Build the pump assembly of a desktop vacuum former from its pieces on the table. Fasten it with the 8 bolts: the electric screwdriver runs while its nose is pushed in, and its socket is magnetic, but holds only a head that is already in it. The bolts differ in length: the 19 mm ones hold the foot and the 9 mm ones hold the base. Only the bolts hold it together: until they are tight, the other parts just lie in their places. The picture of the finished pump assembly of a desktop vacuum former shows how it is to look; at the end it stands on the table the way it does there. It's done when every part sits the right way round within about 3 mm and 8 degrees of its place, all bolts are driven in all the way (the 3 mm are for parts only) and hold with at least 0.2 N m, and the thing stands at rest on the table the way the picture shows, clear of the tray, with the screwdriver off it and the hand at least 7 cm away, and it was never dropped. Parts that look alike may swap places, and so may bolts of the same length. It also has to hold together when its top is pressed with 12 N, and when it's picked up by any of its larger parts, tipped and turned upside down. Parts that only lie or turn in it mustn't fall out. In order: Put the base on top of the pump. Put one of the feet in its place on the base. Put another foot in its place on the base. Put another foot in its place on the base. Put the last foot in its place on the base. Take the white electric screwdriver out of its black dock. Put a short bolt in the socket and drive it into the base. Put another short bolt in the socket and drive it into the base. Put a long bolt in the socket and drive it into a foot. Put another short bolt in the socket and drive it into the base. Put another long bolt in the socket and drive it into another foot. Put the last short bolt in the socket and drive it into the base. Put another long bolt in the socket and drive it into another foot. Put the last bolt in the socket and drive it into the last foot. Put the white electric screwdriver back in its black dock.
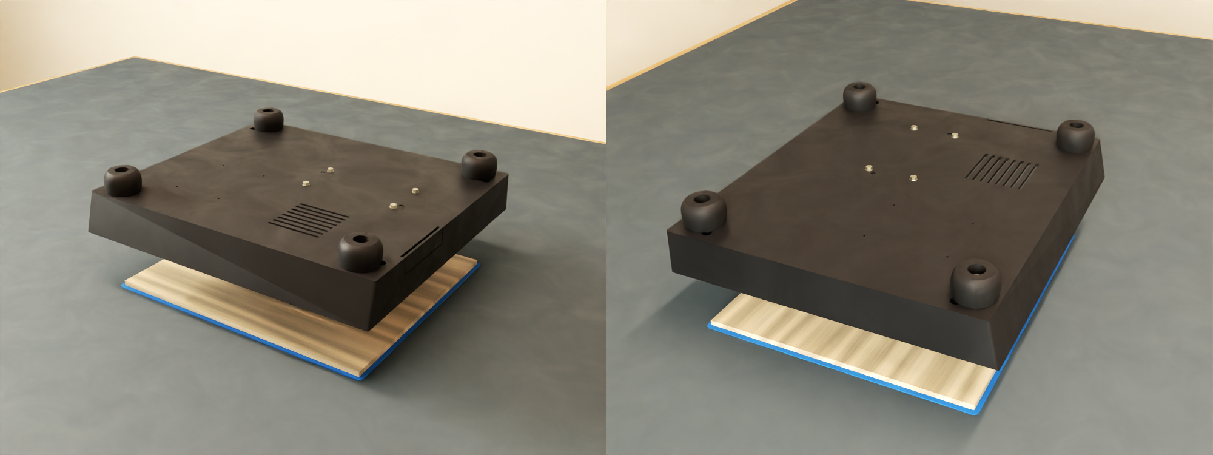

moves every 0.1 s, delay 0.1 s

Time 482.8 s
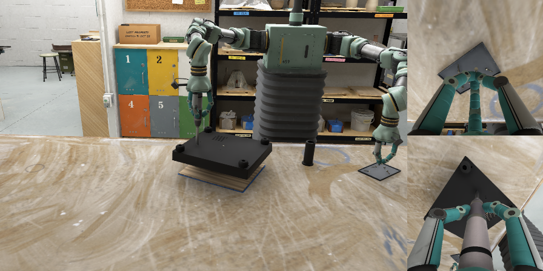C522 R496600555501600497530502596023t500482644i521511646m485508645e496530626 L675642547500600499411499454000t500504646i504499646m495496646e708556603

hold
hold
hold
hold
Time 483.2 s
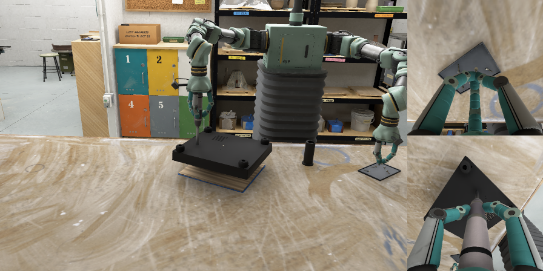C522 R496600555501600497530502595023t500482644i521511646m485508645e496531626 L675642547500600499411499454000t500504646i504499646m495496646e708556603

hold
R497527503
hold
hold
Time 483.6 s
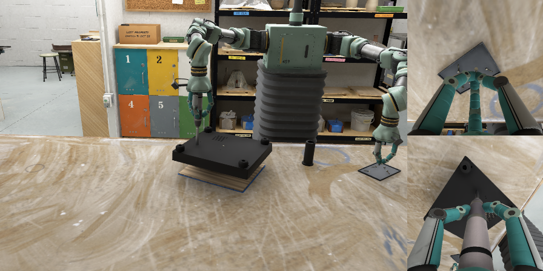C522 R496600555501600497530502595023t500482644i521511646m485508645e496531625 L675642547500600499411499454000t500504646i504499646m495496646e708557603

hold
hold
hold
hold
